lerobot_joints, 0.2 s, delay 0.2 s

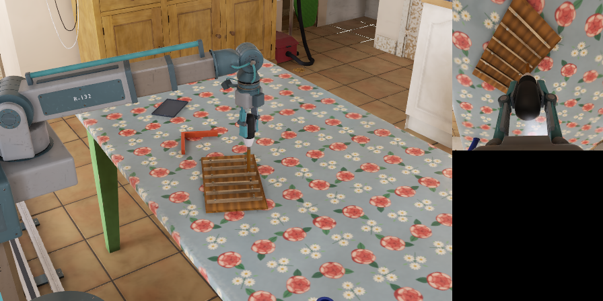R joints 18 96 92 92 0 -96 56, 659 -199 173, 1 0 -100, 96 27 1, 36. Torso joints 605. Base. Camera -124 -1386 914, 44 75 -50, 86 -52 -2
{"j1.pos": 18.3, "j2.pos": 95.9, "j3.pos": 91.9, "j4.pos": 91.9, "j5.pos": 0.4, "j6.pos": -95.8, "j7.pos": 56.3, "grip.pos": 37, "t1.pos": 605.0, "forward.pos": 0.0, "left.pos": 0.0, "turn_left.pos": 0.0}

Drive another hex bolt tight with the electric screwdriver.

{"j1.pos": 18.3, "j2.pos": 95.5, "j3.pos": 91.2, "j4.pos": 91.2, "j5.pos": 0.5, "j6.pos": -95.3, "j7.pos": 56.2, "grip.pos": 21, "t1.pos": 605.1, "forward.pos": 0.0, "left.pos": 0.0, "turn_left.pos": 0.0}
